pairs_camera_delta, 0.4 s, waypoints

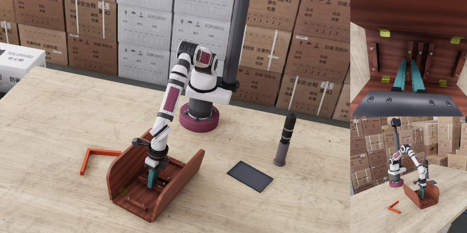R -80 232 1631, -14 77 63, 52 -48 71, 12. Camera 1195, 7 -80 -59

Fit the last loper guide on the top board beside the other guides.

position x=-1 y=+3 z=+2 grip=-12
